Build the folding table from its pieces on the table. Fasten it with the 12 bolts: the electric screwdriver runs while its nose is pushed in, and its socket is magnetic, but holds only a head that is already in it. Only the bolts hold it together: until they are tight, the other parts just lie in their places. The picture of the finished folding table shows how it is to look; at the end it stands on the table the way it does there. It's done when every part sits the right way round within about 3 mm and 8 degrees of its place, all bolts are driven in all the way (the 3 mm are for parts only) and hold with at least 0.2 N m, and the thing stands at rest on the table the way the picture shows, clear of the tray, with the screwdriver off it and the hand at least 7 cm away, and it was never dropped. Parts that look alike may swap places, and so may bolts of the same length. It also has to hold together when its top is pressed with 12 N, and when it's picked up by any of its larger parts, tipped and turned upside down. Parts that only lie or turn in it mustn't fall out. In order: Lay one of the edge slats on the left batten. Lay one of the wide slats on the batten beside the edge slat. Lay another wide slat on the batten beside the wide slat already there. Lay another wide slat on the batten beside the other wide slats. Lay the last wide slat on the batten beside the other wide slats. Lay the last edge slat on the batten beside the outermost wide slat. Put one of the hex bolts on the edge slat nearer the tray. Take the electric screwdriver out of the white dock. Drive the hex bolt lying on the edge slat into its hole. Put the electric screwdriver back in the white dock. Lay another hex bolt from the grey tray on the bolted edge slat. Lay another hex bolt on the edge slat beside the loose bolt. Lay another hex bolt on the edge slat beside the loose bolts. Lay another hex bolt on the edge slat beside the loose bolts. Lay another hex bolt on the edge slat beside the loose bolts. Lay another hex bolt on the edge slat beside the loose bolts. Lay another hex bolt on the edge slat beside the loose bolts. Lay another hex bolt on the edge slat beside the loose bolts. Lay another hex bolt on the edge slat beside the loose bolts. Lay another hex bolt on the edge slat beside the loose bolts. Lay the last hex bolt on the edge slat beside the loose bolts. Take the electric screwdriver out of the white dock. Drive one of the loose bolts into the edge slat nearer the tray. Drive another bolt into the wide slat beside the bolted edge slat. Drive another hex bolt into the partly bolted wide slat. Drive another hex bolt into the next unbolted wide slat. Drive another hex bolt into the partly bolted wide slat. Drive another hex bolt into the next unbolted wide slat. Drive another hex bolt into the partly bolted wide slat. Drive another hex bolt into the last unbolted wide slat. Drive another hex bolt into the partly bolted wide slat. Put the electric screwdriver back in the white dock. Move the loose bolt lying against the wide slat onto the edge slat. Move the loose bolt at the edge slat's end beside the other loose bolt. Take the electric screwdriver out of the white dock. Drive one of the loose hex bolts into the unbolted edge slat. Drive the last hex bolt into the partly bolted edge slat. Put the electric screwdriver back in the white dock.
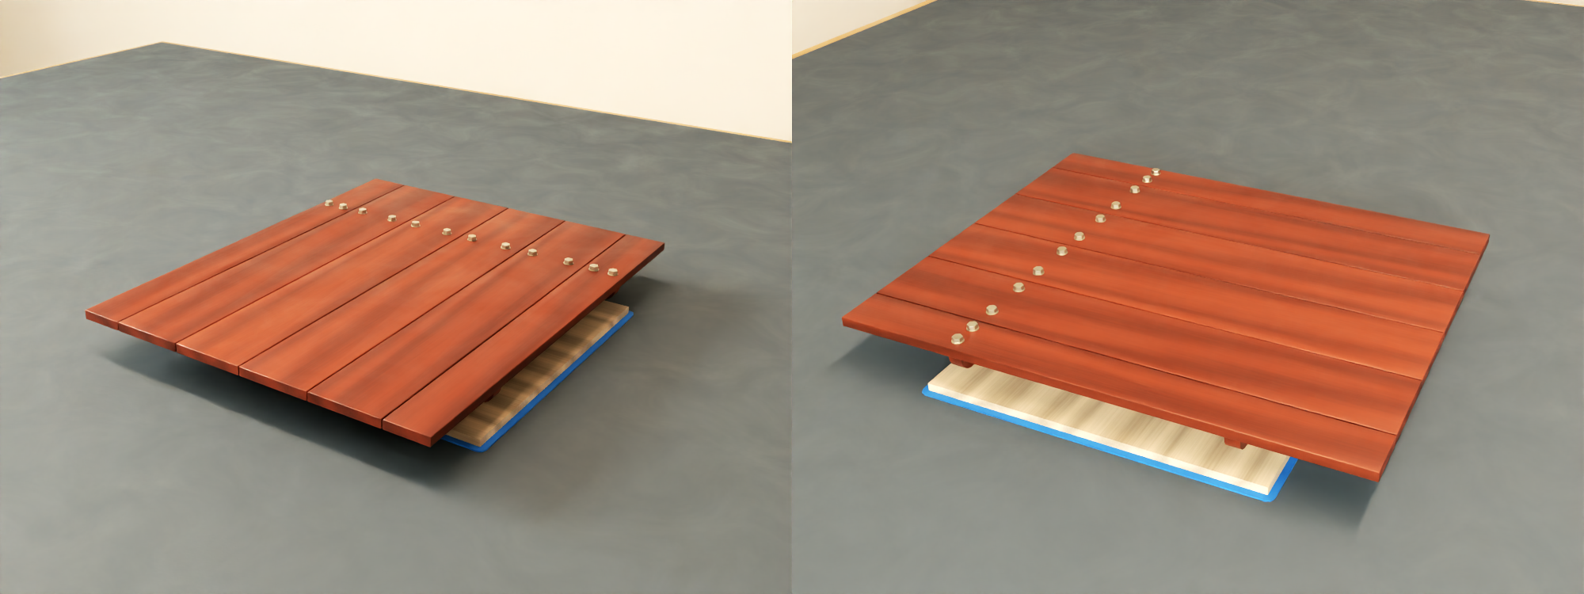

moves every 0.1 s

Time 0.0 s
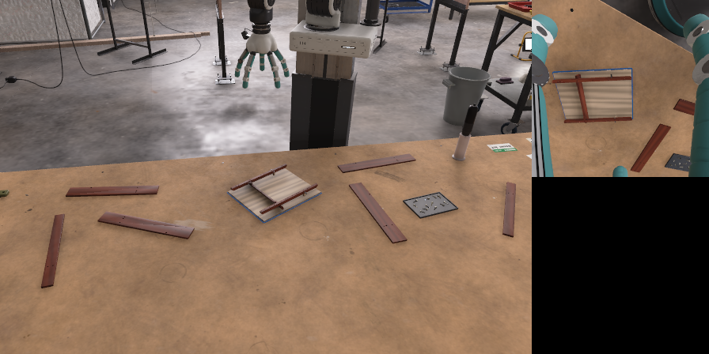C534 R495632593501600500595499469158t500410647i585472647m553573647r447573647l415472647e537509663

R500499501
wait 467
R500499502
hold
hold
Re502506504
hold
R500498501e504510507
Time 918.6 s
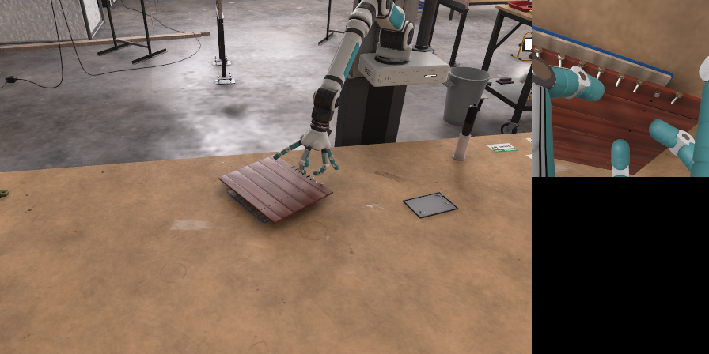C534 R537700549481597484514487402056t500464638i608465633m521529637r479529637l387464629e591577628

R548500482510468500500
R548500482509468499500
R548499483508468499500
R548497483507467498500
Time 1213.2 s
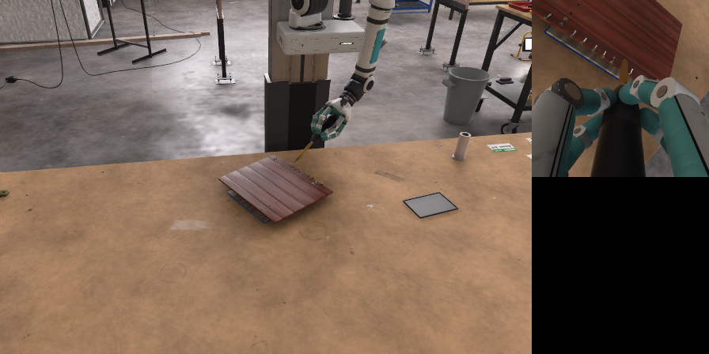C534 R548683586439562451457526586027t500480646i518488646m516516646r491520646l479498645e589545617

R494469475504508480500t499523485
R494471475500515477500t499523485
R493473475496522475500t499523485
R494479478491528475500t499523485
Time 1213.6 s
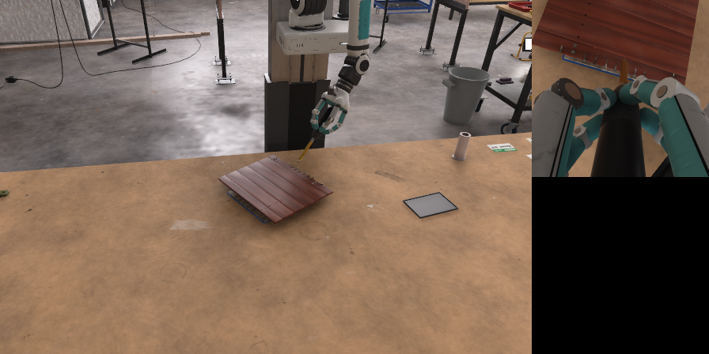C534 R546672575453580463491538592027t500480646i518488646m516516646r491520646l479498645e567525620

R495485483488532476500t499523485
R495491488487534479500t499523485
R495494491486535481500t499523486
R496496492486536483500t499523486
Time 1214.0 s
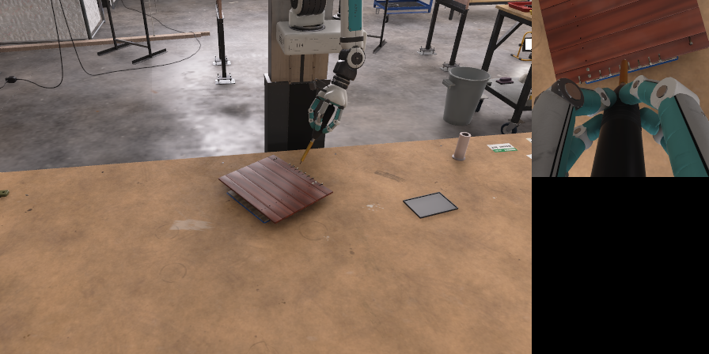C534 R545669570462587468548548573027t500480646i518488646m516516646r491521646l479498645e558519623

R496496492487537483500t499523486
R496497492488537483500t499523485
R496497492488537484500t499523485
R497497493488537484500t499523486
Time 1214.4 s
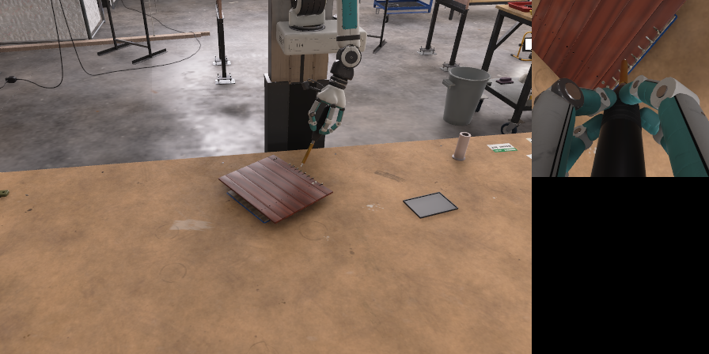C534 R544669566466590472587541526027t500480646i518488646m516516646r491521646l479498645e555519622

R497496493489537485500t499523486
R496496493490538485500t499523486
R496497493490538485500t499523486i471518478
R496497492490539486500t499523486
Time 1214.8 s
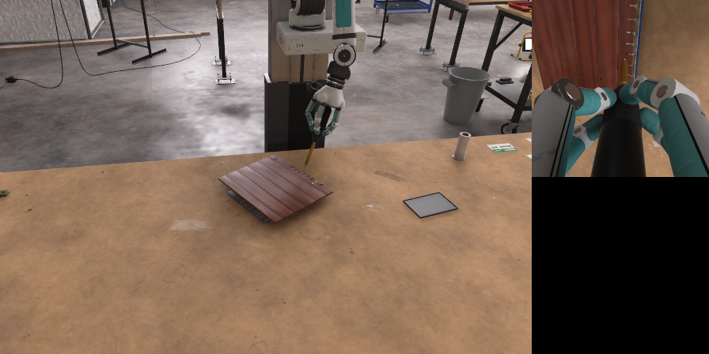C534 R543668563472593476593520468027t500480646i518488646m516516646r491521646l479498645e551518622

R496497493491539487500t499523486
R496497493492539487500t499523486
R496496492492539487500t499523486
R495496492493539487500t499523486
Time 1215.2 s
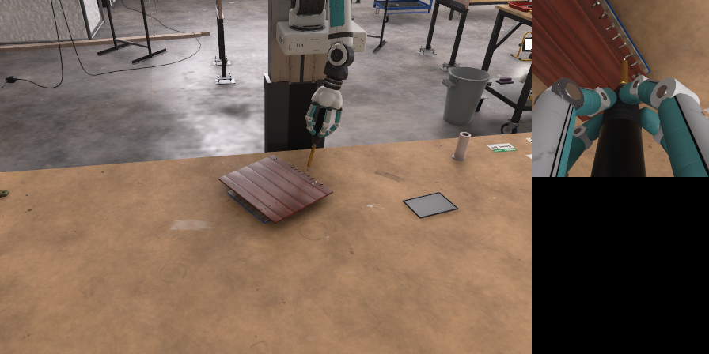C534 R542667559477595480561498420027t500480646i518488646m516516646r491521646l479498645e549519621

R495496492493539488500t499523486
R496497493494540489500t499523486
R496497493495540489500t499523486
R496497493495540489500t499523486
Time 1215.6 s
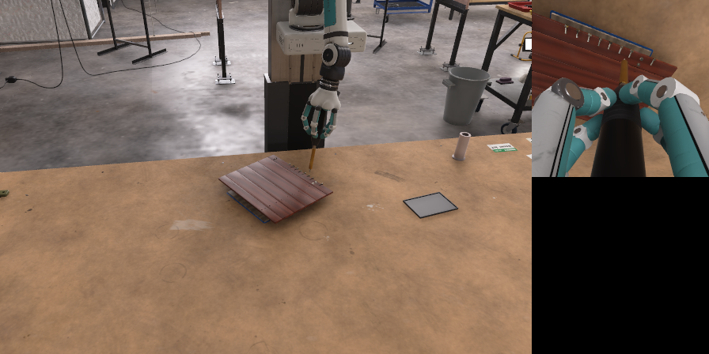C534 R540667556482597484504485401027t500480646i518488646m516516646r491521646l479498645e546519620

R496496493495541490500t499523486
R496496492496541491500t499523486
R496496492497541491500t499523486
R496497492497541491500t499523486
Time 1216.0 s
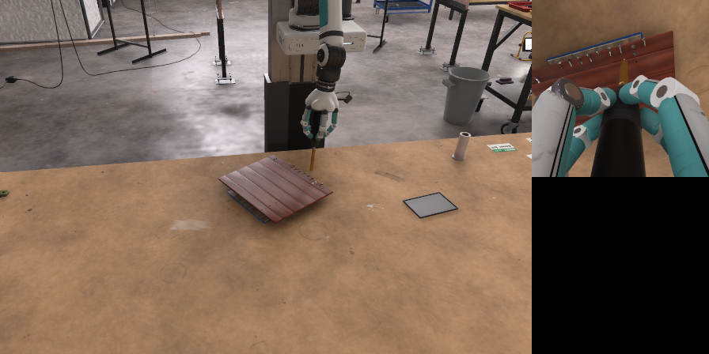C534 R539666552487599489444484419027t500480646i518488646m516516646r491520646l479498645e543521618

R496496493497541492500t499523486
R496496493498541492500t499523486
R496496492499541493500t499523486
R496497493500541493500t499523486
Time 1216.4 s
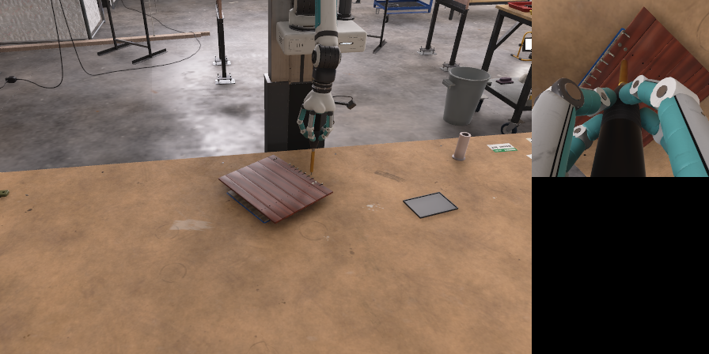C534 R538665549493599493406491466027t500480646i518488646m516516646r491521646l479498645e541522616

R496496492500542494500t499523486m478474477
R496496492500542494500t499523486
R496496493501542495500t499523486
R496497493502542495500t499523486i472518478
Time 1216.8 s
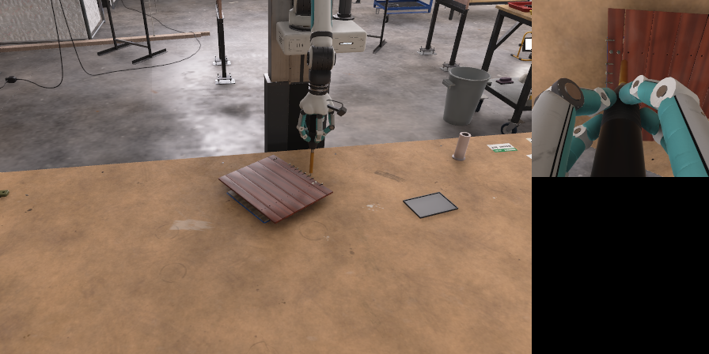C534 R537664545498600498404499528027t500480646i518488646m516516646r491521646l479498645e539524614

R496497492502541496500t499523486
R497497493503541496500t499523486
R497497493503542497500t499523486
R497499493504541497500t499523486
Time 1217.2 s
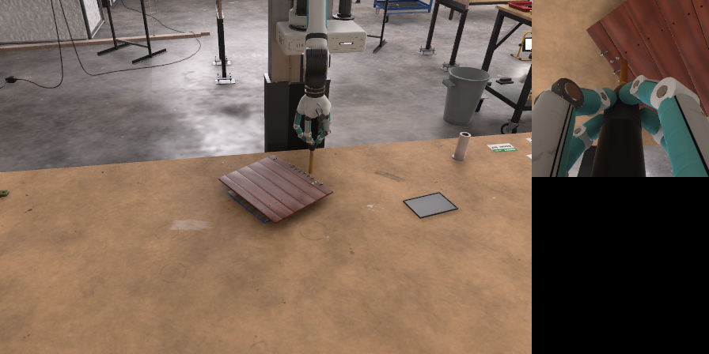C534 R536664542503600502438501578027t500480646i518488646m516516646r491521646l479498645e537527611

R497503493504538498500t499523486
R498510496503525499500t499523486
R499516500501510499500t499523486
R500513502500502500500t499523486r516470476
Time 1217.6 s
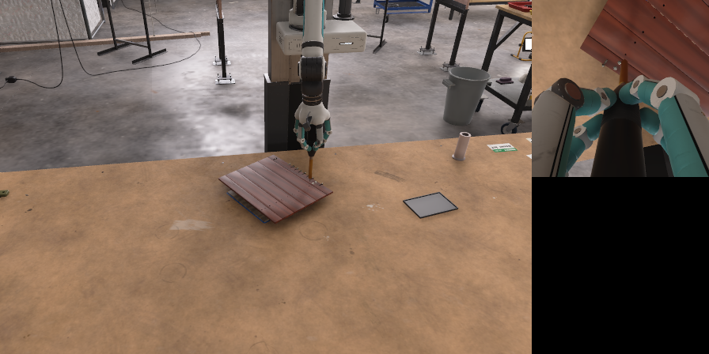C534 R535670540507600505464498593027t500480646i518488646m516516646r491521646l479498645e535532608

Rt499523486
Rt499523486
Rt499523486
Rt499523486
Rt499523486
Rt498523486
Rt498523486
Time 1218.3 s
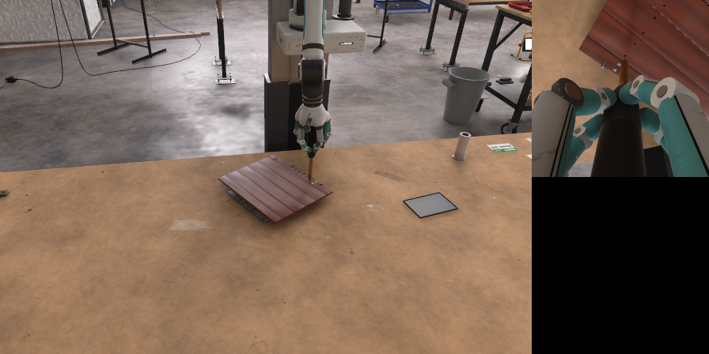C534 R535670540506600504463498593027t500480646i518488646m516516646r491520646l479498645e535532607

Rt498523486
Rt498523486
R499499501t498523486
R499501500t498523486
R499503498t498523486
R499503498t498523486
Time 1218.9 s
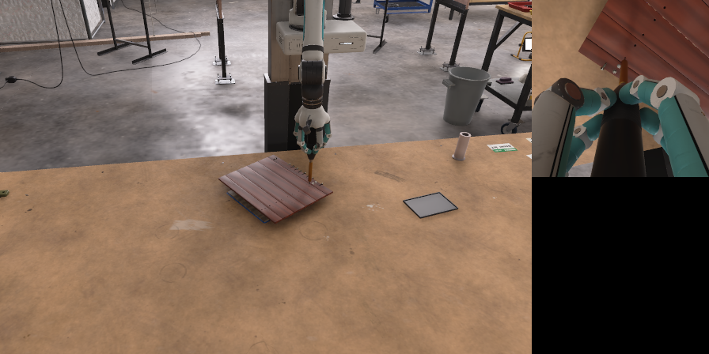C534 R535671539506600504463498593027t500480646i518488646m516516646r491520646l479498645e535533606

R499502500t498523486
R499501501t498523486
R499501502t498523486
R499502501t498523486
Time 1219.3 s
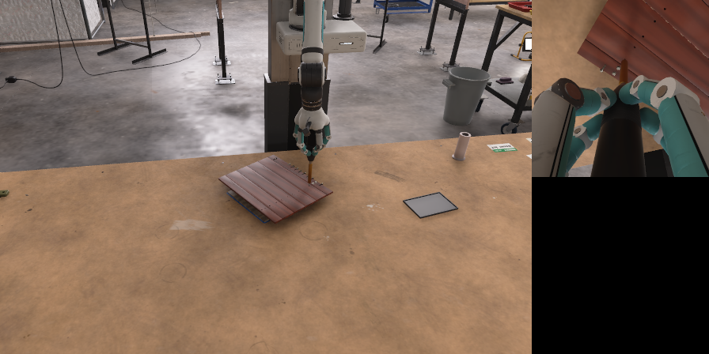C534 R535673539506600504463498593027t500480646i518488646m516516646r491521646l479498645e535534606

R499502501t498523486
Rt498523486
Rt498523486
R500498501t498523486
Rt498523486
Rt498523486
Rt498523486
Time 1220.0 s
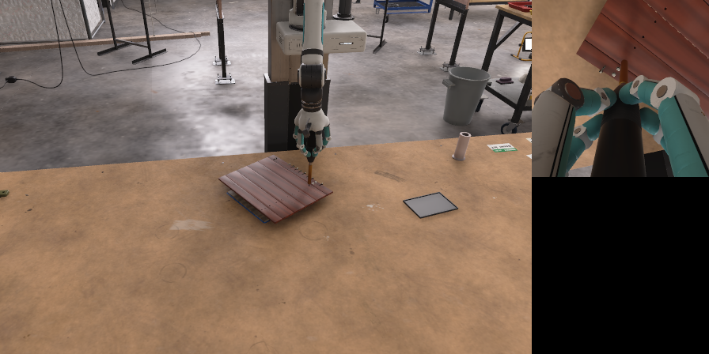C534 R535674539506600504463498593027t500480646i518488646m516516646r491520646l479498645e535535605

Rt498523486
Rt498523486
R499500501t498523486
R499504501t498523486
R500505502t498523486
R500504502t498523486
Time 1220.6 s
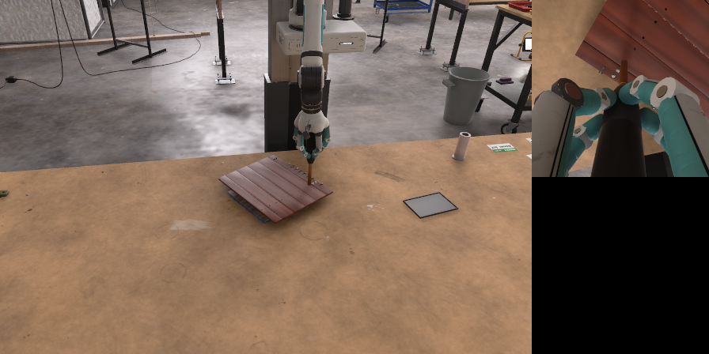C534 R535675539506600504463498593027t500480646i518488646m516516646r491521645l479498645e535536605

R500504502t498523486m479474477
R500504502t498523486i472519479
R500504502t498523486
R499505502t498523486
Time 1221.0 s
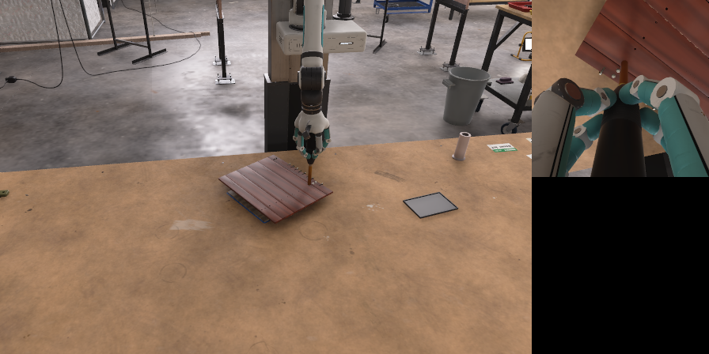C534 R535676539506600504464498593027t500480646i518488646m516516646r491521645l479498645e535536604

R499505502t498523486
R499505503t498523486
Rt498523486
R499506503t498523486
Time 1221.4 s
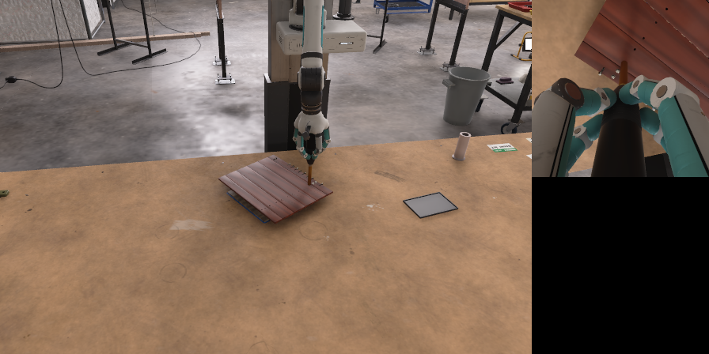C534 R535676540506600504463499593027t500480646i518488646m516516646r491521645l479498645e535537604

Rt498523486
R500506503t498523486
R500507503t498523486
R500508503t498523486
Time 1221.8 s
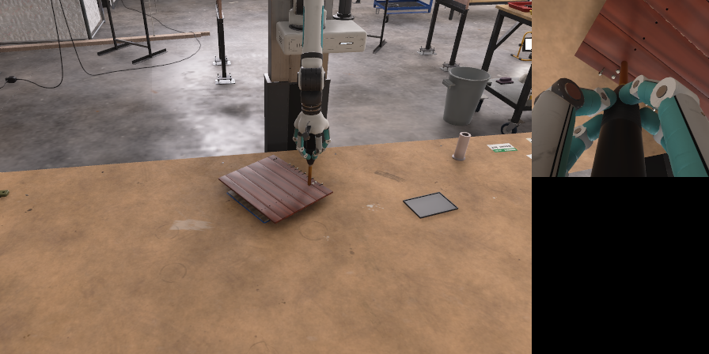C534 R535676539506600504463499593027t500480646i517488646m516516645r491521645l479498645e535537604

Rt498523486
R500509503t500524485i469516476m477475478r515471478l532504478
hold
R499510503
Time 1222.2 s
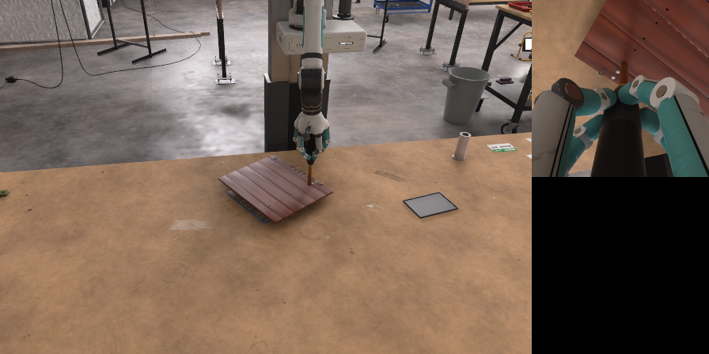C534 R535676539506600504463499593027t500480646i517488646m516516645r491521645l479498645e535537604

R499510504
R499511504
hold
R500512504
